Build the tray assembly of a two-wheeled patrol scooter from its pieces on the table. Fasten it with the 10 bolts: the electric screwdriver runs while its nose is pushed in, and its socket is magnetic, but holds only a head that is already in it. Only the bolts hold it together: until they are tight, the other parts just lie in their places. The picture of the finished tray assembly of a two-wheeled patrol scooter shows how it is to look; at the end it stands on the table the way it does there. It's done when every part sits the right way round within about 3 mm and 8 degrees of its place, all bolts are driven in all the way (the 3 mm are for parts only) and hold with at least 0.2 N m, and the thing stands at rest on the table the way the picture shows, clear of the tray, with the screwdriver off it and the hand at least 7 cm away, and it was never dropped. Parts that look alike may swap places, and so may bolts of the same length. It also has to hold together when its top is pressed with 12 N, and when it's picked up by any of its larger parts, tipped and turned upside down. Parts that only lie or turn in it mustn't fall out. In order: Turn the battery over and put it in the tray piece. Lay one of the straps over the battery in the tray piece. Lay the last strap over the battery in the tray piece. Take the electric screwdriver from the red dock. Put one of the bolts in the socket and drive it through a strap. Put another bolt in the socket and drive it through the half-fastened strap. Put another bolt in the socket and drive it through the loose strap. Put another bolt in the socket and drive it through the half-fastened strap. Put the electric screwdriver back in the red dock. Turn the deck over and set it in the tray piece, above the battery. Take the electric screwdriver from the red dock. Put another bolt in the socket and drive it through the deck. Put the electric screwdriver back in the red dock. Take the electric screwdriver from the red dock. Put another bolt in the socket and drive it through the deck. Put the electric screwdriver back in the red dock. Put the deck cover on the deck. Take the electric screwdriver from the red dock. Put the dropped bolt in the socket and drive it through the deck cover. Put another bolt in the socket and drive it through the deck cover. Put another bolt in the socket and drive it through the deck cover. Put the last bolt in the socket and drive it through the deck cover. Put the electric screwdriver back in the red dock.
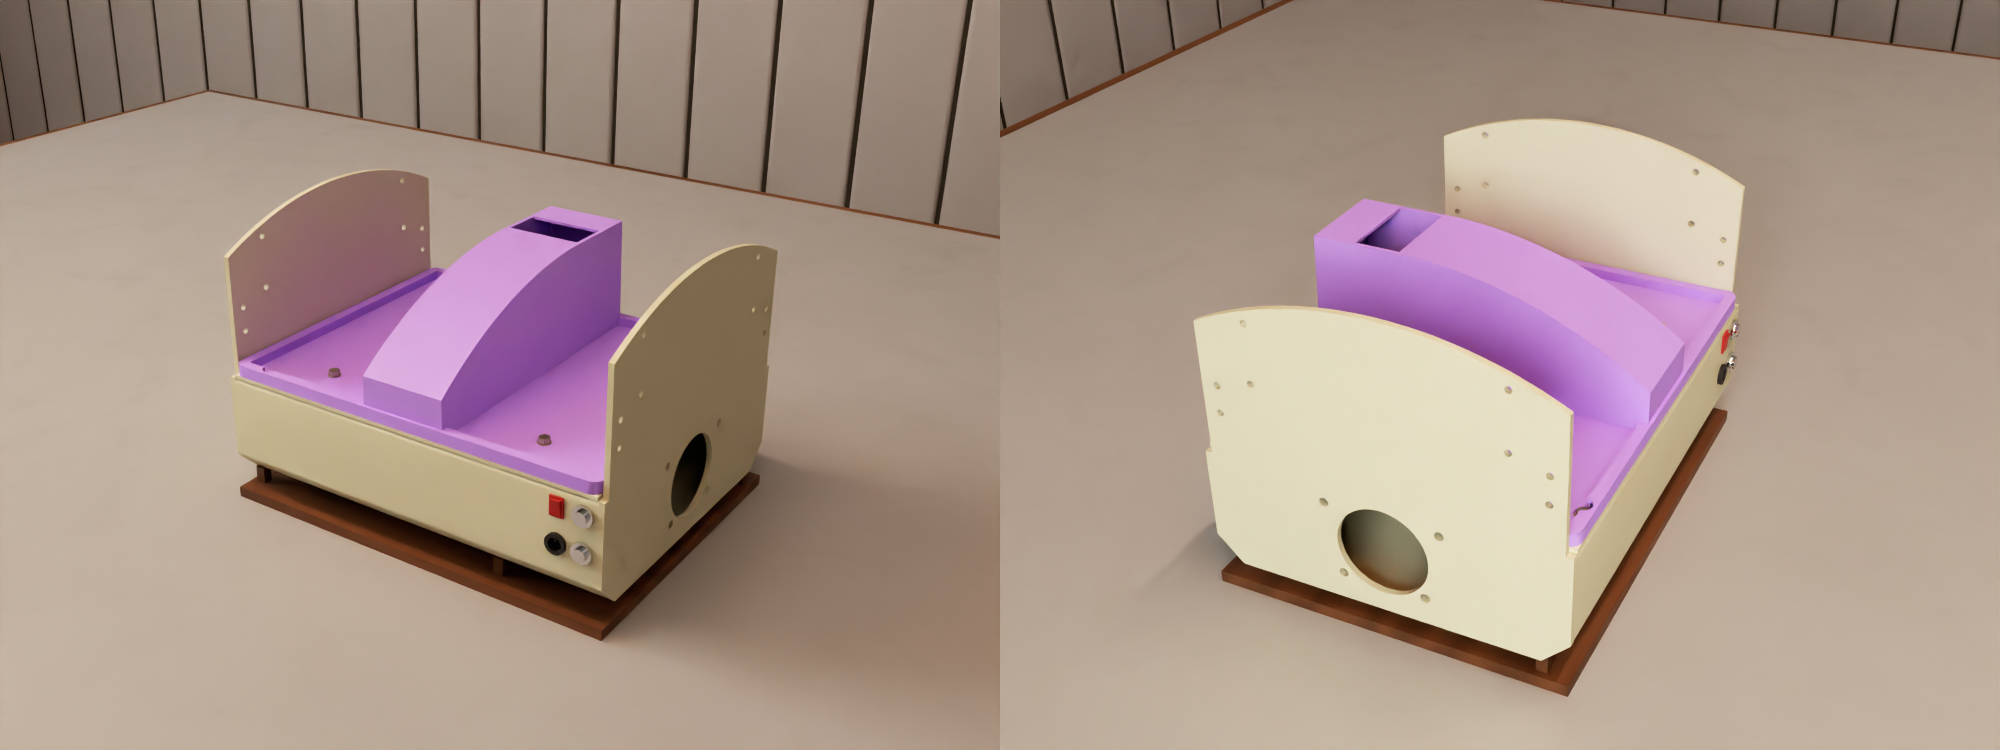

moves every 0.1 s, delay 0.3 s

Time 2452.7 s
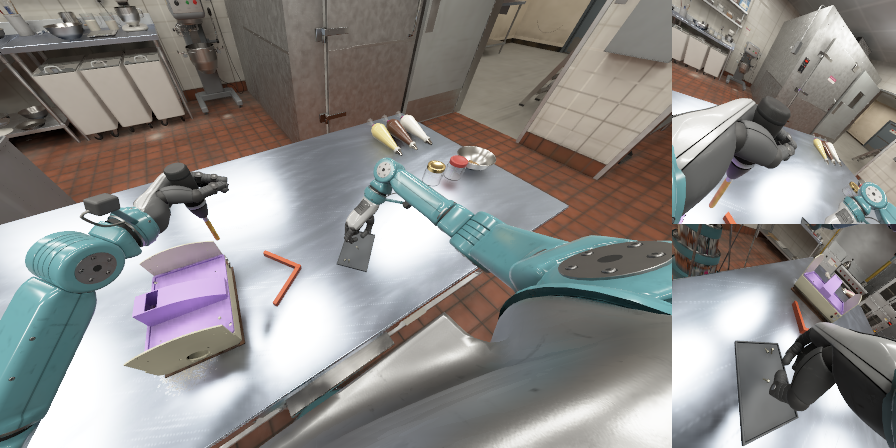C549 R517640356504600495414500449003t518533607i519560608m506543574e571588315 L443569337582524552552505415000t515457622i521453625m505460622e400591228 E469549

R500485500e497484498 Le503485493
R500484499e497483498 Le503484493
R500482500e497481498 L500500500e503483493
R500482500e497481498 Le503483494
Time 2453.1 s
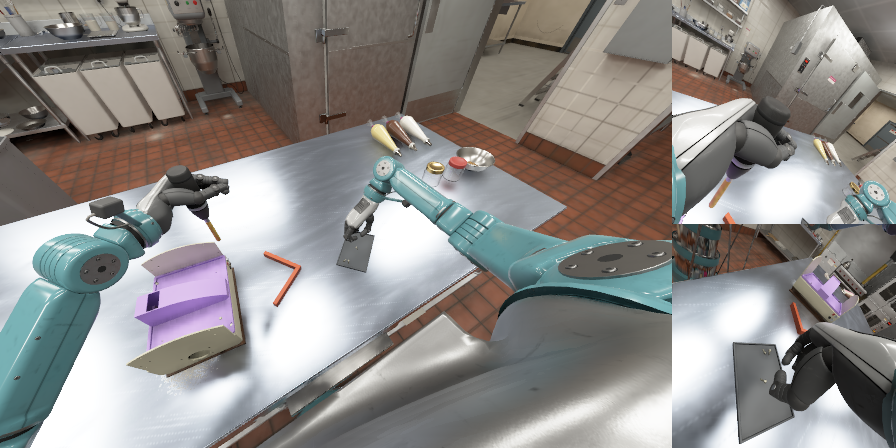C549 R516639357503600495414500449003t518533607i519560608m506543574e570588316 L443572338582524552552505415000t515457622i521453625m505460622e401592228 E469549

R500483500e497483498 Le502483494
R500486500e497485498 L500499499e501485496
R500490500
R500494500e498494499 L500499500e501493499
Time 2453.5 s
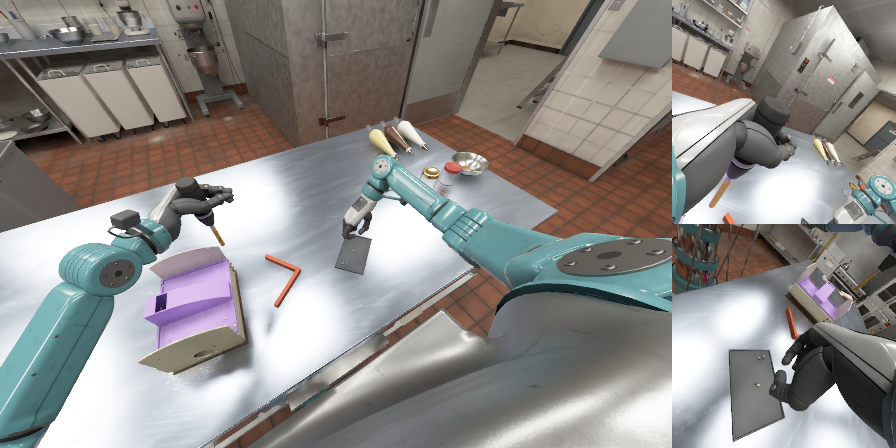C549 R515639360503600495414500449003t518533607i519560608m506543574e567588317 L442580340582524552552505415000t515457622i521453625m505460622e401593227 E469549

R500498500
hold
hold
hold
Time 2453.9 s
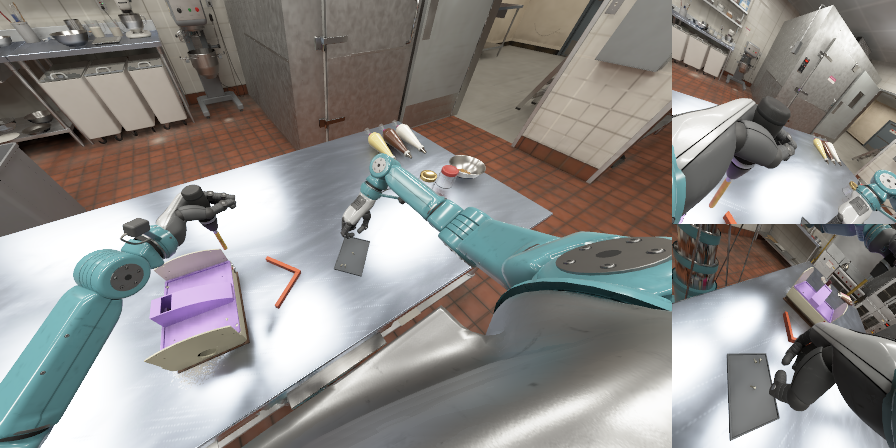C549 R515639361504600495414500449003t518533607i519560608m506543574e565588318 L441585341582524552552505415000t515457622i521453625m505460622e401593227 E469549

hold
hold
hold
hold
hold
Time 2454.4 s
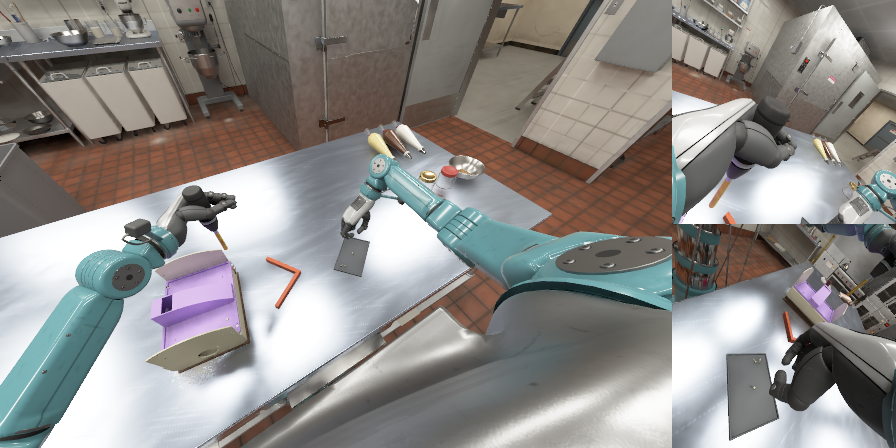C549 R514640361504600495414500449003t518533607i519560608m506543574e565588318 L441585342582524552552505415000t515457622i521453625m505460622e401593227 E469549

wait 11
R500500499500496499500
R500502499499489498500
R500504499499481497500t500501500
R500504499499474496500
R500504498499470495500
R499505497499469494500
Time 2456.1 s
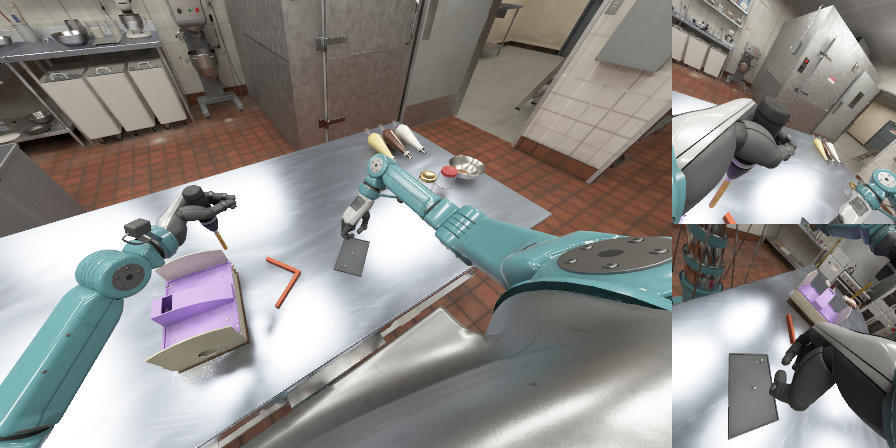C549 R514640361505600494418501443003t518533607i519560608m506543574e563587319 L441585342582524552552505415000t515457622i521453625m505460622e400593227 E469549

R499505497499469494500
R500504497499469495500
R500504497499469495500
R500505497499469495500
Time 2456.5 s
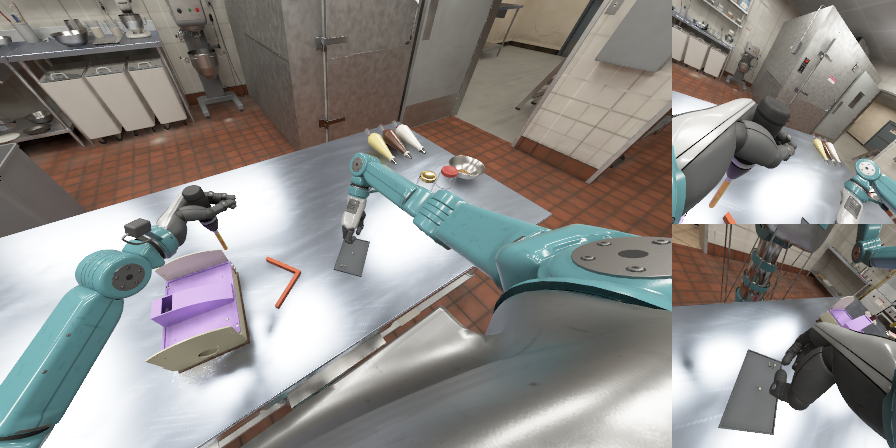C549 R515642360514599497449504414003t518534607i519560608m506543574e551581325 L441585342582524552552505415000t515457622i521453625m505460622e401593227 E469549

R500505497499469495500
R500505497499469495500
R500505497500469495500
R501504497500469495500e500502499
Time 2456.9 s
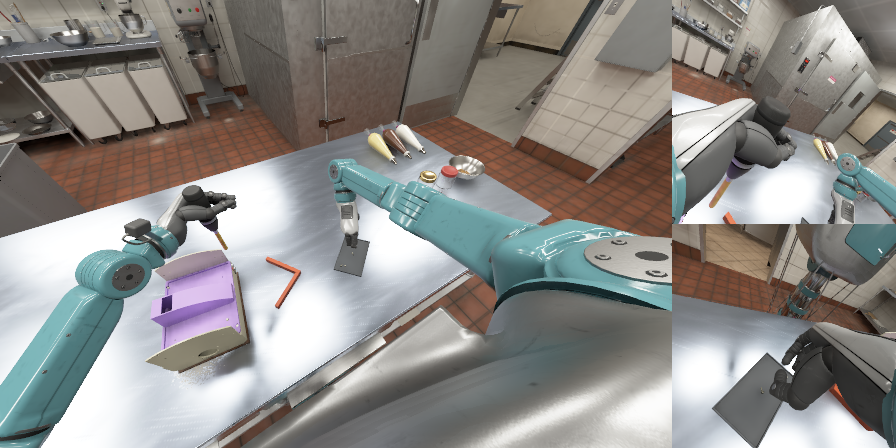C549 R515644359521598503493505400002t518534607i519560608m506543574e538577326 L441585342582524552552505415000t515457622i521453625m505460622e401593227 E469549

R502505497501469496500e508499503
R502505497502469497500e515496505
R502505496503469497500e518494507
R502505496504469498500e518490509
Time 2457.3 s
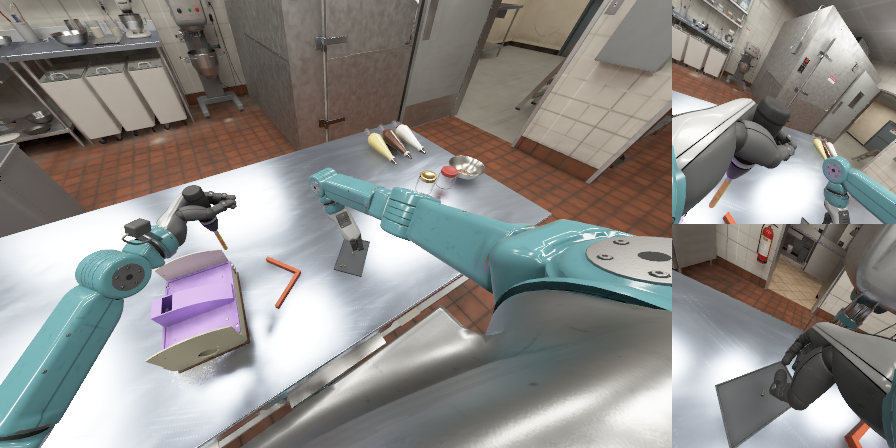C549 R515646358525596513539503408002t518534607i519560608m506543574e535578325 L441585342582524552552505415000t515457622i521453625m505460622e401593227 E469549

R502505496504470499500e516485510
R503505496504470499500e513484510
R504506496505469499500
R505506497505469499500
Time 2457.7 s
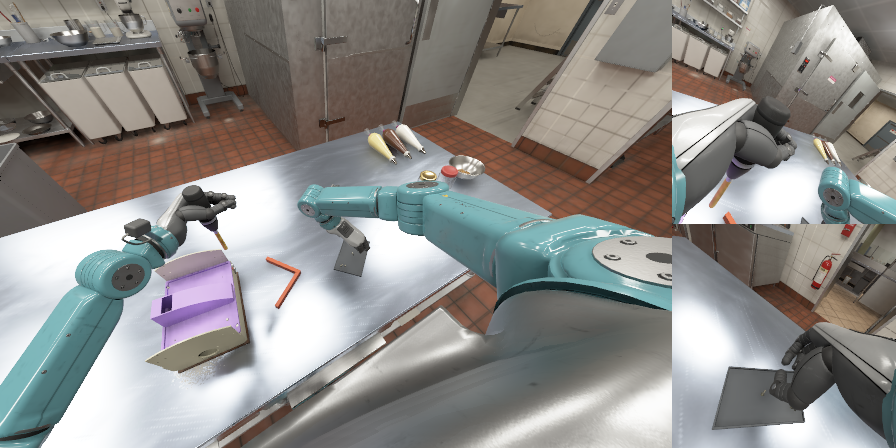C549 R516648357519594529577504436002t518534607i519560608m506543574e542575328 L441585342582524552552505415000t515457622i521453625m505460622e401593227 E469549

R505505497505469498500
R504505497505470498500
R503505498505470499500
R503505499504469499500
